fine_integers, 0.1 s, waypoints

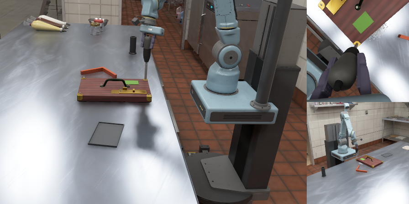R 439 -46 198, 18 30 -94, 86 -51 0, 34. Base. Camera 579 1364 586, -13 -89 -43, -99 11 7
43916,-4594,19848,-25440,-14450,-4603,3410,0,0,0

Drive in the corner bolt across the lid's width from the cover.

43919,-4593,19476,-25473,-14491,-4556,0,2,2,-2
